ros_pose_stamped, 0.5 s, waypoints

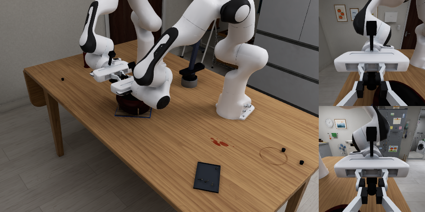R 530 32 229, 0 100 -1, 100 0 0, 14. L 529 56 229, 0 -100 0, -100 0 -1, 27. Camera 1236 1090 859, -57 -63 -53, -75 66 3
right_pose: {position: {x: 0.5297, y: 0.0315, z: 0.2289}, orientation: {x: -0.503, y: -0.503, z: -0.497, w: 0.497}}
right_gripper: {position: 0.0135}
left_pose: {position: {x: 0.5293, y: 0.0563, z: 0.2290}, orientation: {x: 0.498, y: -0.501, z: 0.501, w: 0.499}}
left_gripper: {position: 0.0271}

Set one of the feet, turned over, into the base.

right_pose: {position: {x: 0.4772, y: -0.0031, z: 0.2119}, orientation: {x: -0.523, y: -0.683, z: -0.403, w: 0.311}}
right_gripper: {position: 0.0094}
left_pose: {position: {x: 0.5424, y: 0.1802, z: 0.2135}, orientation: {x: 0.523, y: -0.565, z: 0.468, w: 0.433}}
